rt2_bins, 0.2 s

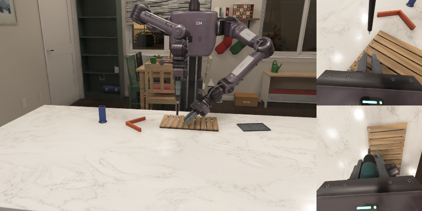R 523 -52 966, 0 0 -100, -100 0 0, 33. L 490 -5 803, 39 -69 -61, -87 -50 0, 12. Base. Camera 1741 43 1273, -94 -15 -30, -16 99 0

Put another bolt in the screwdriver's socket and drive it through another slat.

0 125 121 117 128 128 128 255 127 128 121 133 131 128 228 128 128 128
